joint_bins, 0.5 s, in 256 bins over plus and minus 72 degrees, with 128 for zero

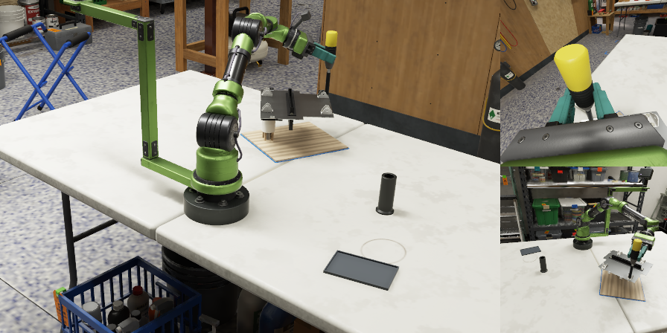R joints -24 47 5 59 -99 88 -106, 621 95 1024, 59 -70 -40, -76 -65 0, 35. Camera -1131 -1054 1618, 69 58 -43, 65 -76 3

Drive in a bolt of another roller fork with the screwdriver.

128 127 128 130 128 128 130 67
